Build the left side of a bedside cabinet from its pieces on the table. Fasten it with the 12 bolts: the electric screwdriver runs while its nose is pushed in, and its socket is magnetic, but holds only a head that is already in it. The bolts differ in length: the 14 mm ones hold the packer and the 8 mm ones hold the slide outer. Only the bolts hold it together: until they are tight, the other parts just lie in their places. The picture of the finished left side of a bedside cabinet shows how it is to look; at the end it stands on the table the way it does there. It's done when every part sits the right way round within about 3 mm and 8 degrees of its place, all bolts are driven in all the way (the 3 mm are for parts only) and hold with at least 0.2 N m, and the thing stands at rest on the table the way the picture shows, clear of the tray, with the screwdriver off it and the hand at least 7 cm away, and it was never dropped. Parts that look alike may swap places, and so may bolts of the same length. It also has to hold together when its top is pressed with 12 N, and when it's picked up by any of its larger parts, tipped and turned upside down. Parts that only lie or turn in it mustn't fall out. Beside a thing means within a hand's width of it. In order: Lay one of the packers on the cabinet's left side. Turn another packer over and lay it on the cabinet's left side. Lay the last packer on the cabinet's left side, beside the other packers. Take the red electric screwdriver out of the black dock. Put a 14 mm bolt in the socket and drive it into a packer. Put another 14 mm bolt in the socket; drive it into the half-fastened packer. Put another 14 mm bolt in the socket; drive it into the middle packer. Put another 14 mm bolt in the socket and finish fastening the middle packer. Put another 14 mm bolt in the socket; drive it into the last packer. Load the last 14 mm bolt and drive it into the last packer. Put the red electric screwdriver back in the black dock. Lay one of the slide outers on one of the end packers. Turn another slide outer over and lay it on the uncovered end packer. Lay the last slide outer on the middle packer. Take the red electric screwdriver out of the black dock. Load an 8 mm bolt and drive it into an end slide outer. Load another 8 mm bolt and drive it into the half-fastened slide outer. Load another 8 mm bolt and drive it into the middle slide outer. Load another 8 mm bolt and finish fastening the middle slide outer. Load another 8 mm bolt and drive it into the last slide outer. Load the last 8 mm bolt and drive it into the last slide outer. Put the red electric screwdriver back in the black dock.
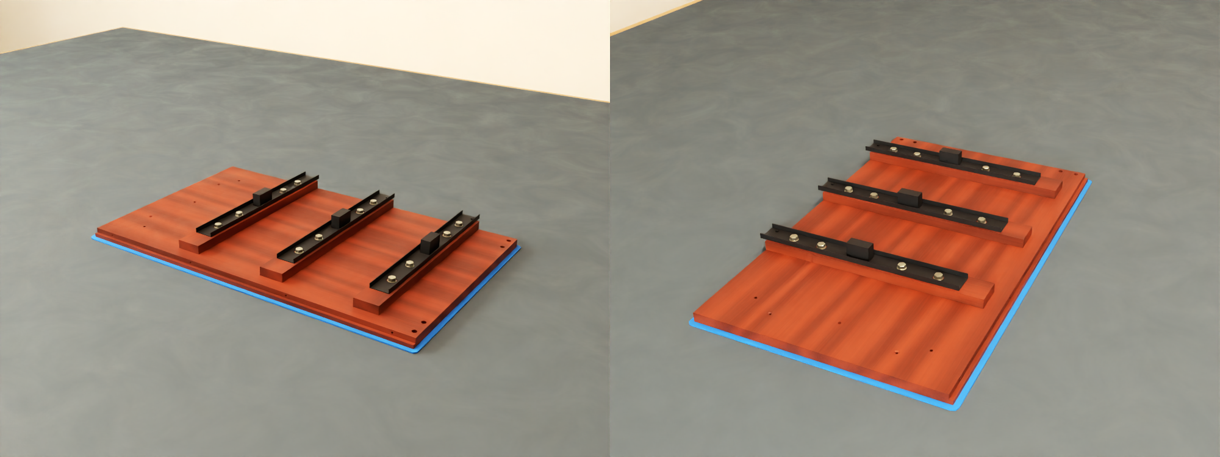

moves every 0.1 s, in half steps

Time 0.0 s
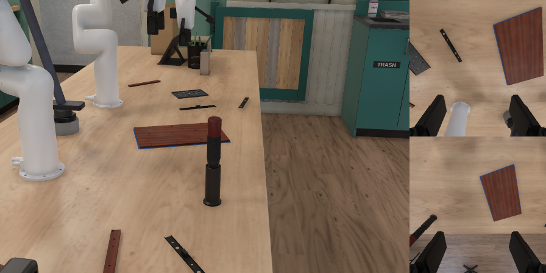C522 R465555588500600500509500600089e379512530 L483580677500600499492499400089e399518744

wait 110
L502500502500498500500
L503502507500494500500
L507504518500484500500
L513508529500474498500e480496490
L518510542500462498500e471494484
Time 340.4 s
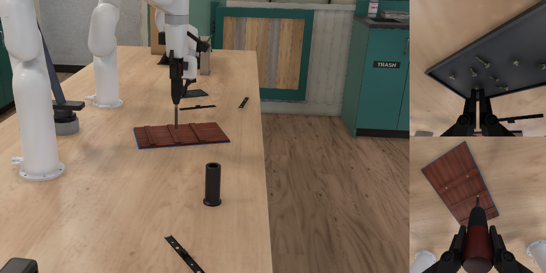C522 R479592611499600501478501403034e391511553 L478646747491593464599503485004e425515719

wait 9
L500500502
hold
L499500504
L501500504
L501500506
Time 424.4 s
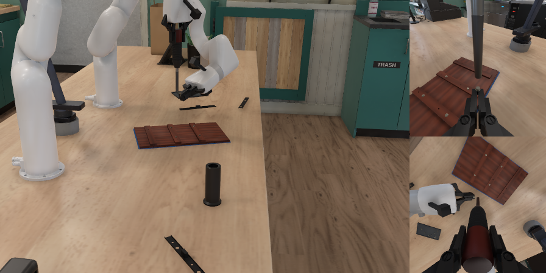C522 R477570649500600501430501429034e410517566 L482624655434535433429501570002e448528710

R507500505
R511502508
R512502511
R510504510
R507506505
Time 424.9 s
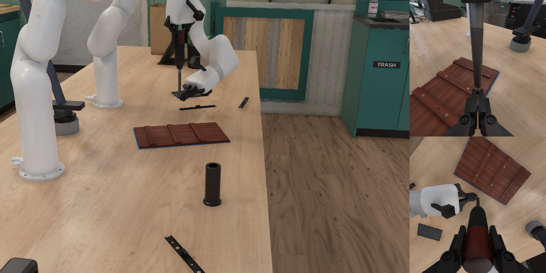C522 R479571651500600501430501429034e413519568 L482624655434535433429501570002e448528710

R504500503
R502502500
R500502500
hold
L500498500
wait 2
R500500500
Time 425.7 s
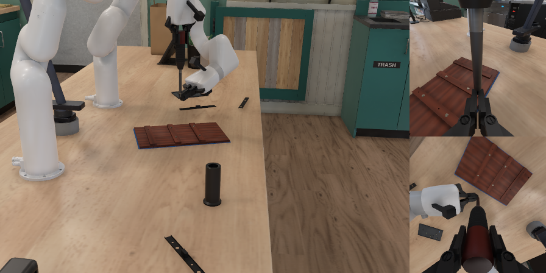C522 R480572652500600502430501429034e413519568 L482623655435535433429501570002e448528710

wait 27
R500502500
R502502500500478500500
R502502500500448500500
R502502500500428500500
R500500500500426500500
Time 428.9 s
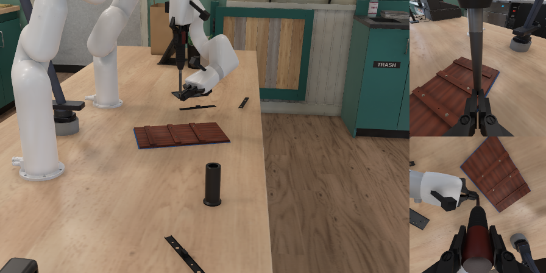C522 R480572652499600501461501408034e414520568 L482624655435535433429501570002e448528710

R500500500500444500500
hold
hold
R500502502500500500500
hold
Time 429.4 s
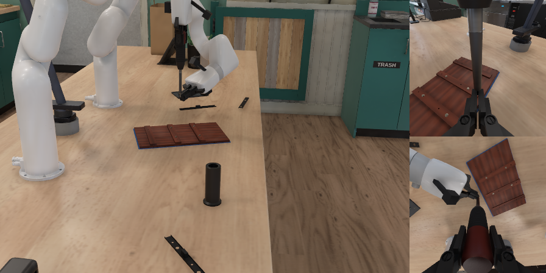C522 R480572652499600501478501403034e415520568 L482624655435535433429501570002e448528710

hold
hold
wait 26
R499500496
R499500494
R500500498
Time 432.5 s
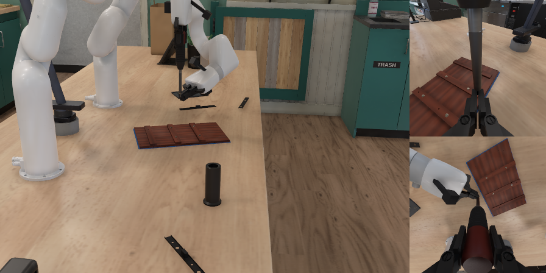C522 R480572651499600502478502403034e414519567 L482623654435535433429501570002e448528710

R503502505498500500500
R500502502
R495502497
R499502496
R504502499
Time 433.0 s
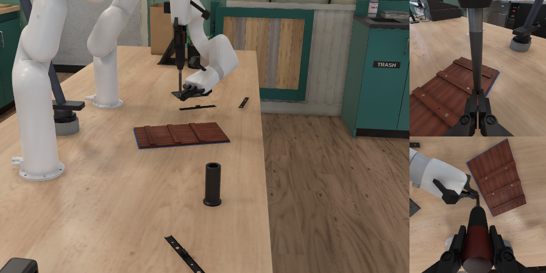C522 R480572651499600502478502403034e414519567 L482624654435535433429501570002e448528710

R502502500
R498502502
R498502500
R503502495
R505502495
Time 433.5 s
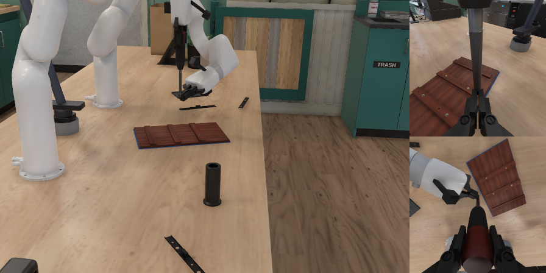C522 R480572651499600502478502402034e414519567 L482624654435535433429501570002e448528710

R502502500500496500500
R500502502498468500500 L500498500
R500500502498440498500
R500502502498424500500
R502500502500428500500
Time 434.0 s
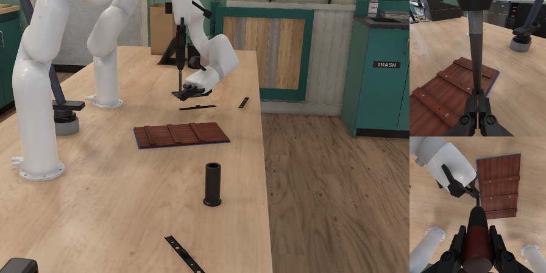C522 R480572652498600501519501402034e416520567 L482623654435535433429501570002e448528710

R502500500500452500500
R500498500
hold
hold
hold
R500498500
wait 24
R500496500
R500494500
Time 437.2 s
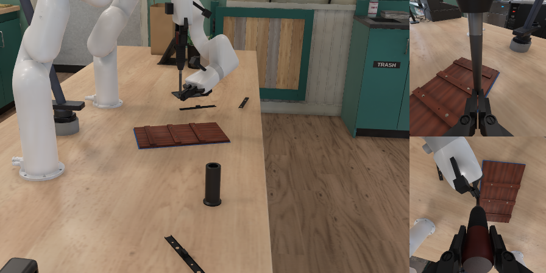C522 R480572652498600501533501406034e417520567 L482623654434535433429501570002e448528710

hold
R500494500
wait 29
R500498500
L500504500500500498514
L500504500500500498508
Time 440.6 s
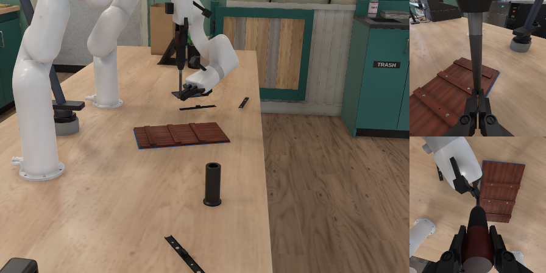C522 R480572652499600501533501406034e417520567 L482624654435535433429501570007e448528710

R498498500
hold
hold
hold
hold
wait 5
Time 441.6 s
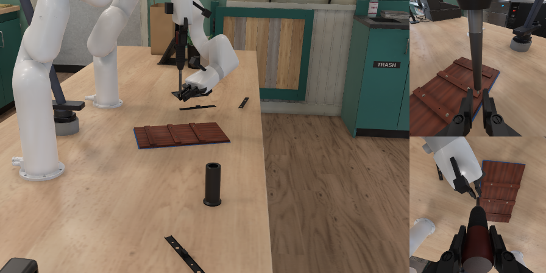C522 R480572652498600501533501406034e416520567 L482624654435535433429501570014e448528710

hold
hold
hold
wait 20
L505500505
R498496498 L510500512
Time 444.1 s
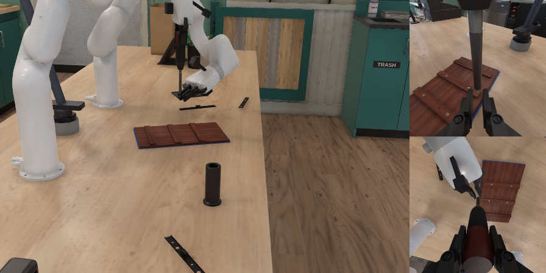C522 R480572652498600501533501406034e416520567 L483624655435535433429501570014e448528710

R497496495 L523500527
R497496495 L531500539498500498497
R495496495 L532500555495504487500
R493494495 L525502566487508473500
R491496486 L514504580480514457500
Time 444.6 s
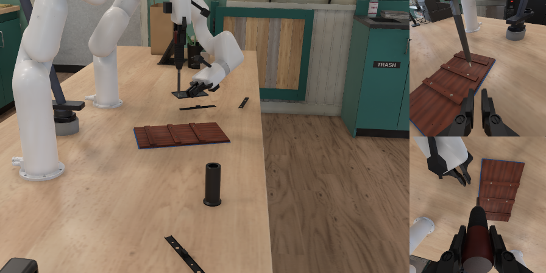C522 R479571650498600501533501406034e415519566 L489624668437539433432515572011e449530714

R487502475 L500508594476520446500
R478510455 L490508600474524438500
R470516437 L486510599474528436500
R463526419 L487510597475532432500
R462532407 L485508597477534432500
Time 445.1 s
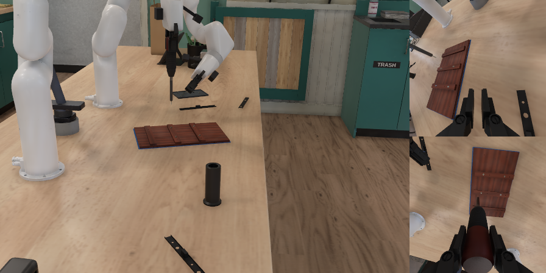C522 R471576635499600501533501406034e401513559 L487626693449557436474561575011e440523720

R458534402 L484508599479536433500
R460532404 L487508597482538435500
R459534408 L485510597484542436500
R460534413 L485510597488544438500
R466536426 L486510601490546437500
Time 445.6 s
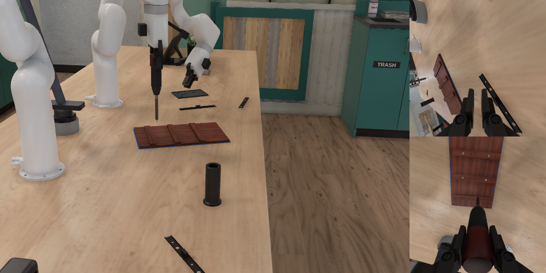C522 R461586611499600501533501406034e376511552 L483629719465573441538568562011e428517723

R476534446 L488508600492548437500
R486526469 L488506602494550440500
R493516484 L490504602498552440500
R498506498 L492504598501554443500
L491504594503554445500
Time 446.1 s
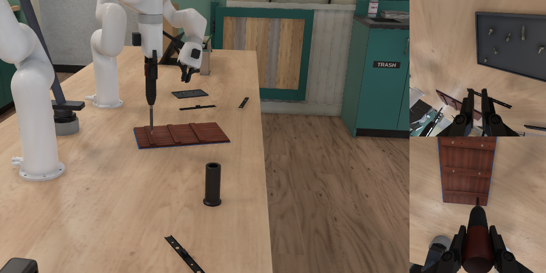C522 R459591606499600501533501406034e369512551 L480630745483586451589535529011e421515725

L492504590504552450500
R500498500 L494504582505546456500
L497504565507538465500
L497502544505524476500
L498502520502512488500
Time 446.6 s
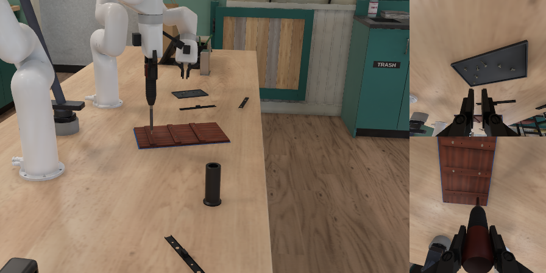C522 R459591606498600501533501406034e369512551 L479631761495591458600504499011e418514727

hold
hold
hold
hold
hold
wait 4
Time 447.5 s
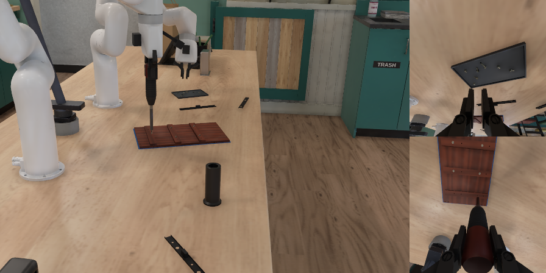C522 R459591606498600501533501406034e369512551 L479631762496591458600504498011e418514727

hold
hold
hold
hold
hold
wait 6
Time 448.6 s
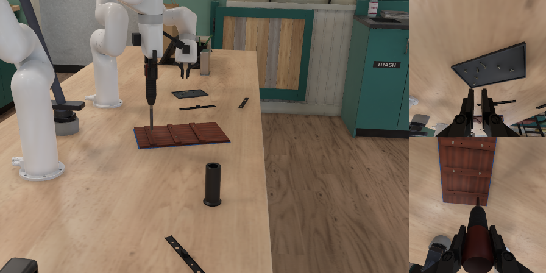C522 R459591606498600501533501406034e369512551 L479631762496591458600504498011e418514727

hold
hold
hold
hold
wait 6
R500500500
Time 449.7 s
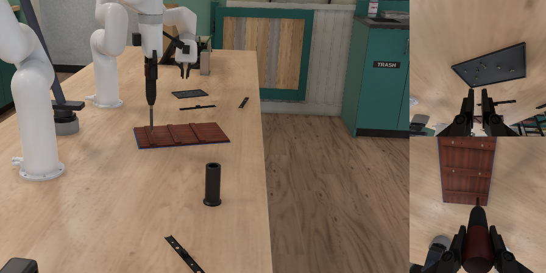C522 R459591606498600501533501406034e369512551 L479631762496591458600504498011e418514727

R498506502
R498510502
R498512502
R500510502
R500510502
